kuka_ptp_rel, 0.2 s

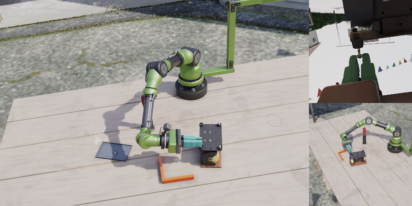R joints 40 65 19 63 17 116 11, 510 -64 139, 14 98 -13, -99 13 -7, 8. Camera 1516 -245 1210, -77 2 -64, 11 99 -11

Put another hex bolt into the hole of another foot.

PTP_REL {A1 -0.02, A2 0.33, A3 -0.03, A4 -0.18, A5 -0.06, A6 -0.04, A7 -0.13}
GRIP(0.1)
